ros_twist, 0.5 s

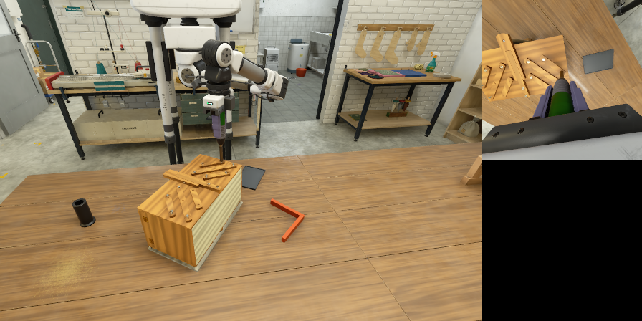R 644 79 1050, 0 0 -100, -86 50 0, 31. Base. Camera 1335 30 1380, -83 14 -54, 15 99 2

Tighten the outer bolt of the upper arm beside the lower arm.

twist: {linear: {x: -0.001, y: 0.001, z: -0.002}, angular: {x: 0.00, y: 0.00, z: 0.00}}
gripper: {position: 0.000}
cmd_vel: {linear: {x: 0.000, y: 0.000}, angular: {z: 0.000}}
